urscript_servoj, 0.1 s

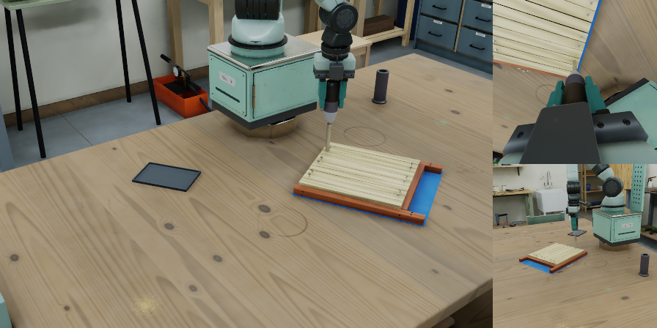R joints 41 35 54 146 113 -30 -74, 274 0 172, -1 0 -100, -56 -83 0, 36. Camera 1258 -960 778, -71 50 -50, 58 82 0
servoj([0.7214, 0.6041, 0.9477, 2.5461, 1.9638, -0.5190, -1.2898])
rq_move(157)

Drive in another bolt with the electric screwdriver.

servoj([0.7163, 0.6073, 0.9403, 2.5466, 1.9548, -0.5166, -1.2825])
rq_move(184)
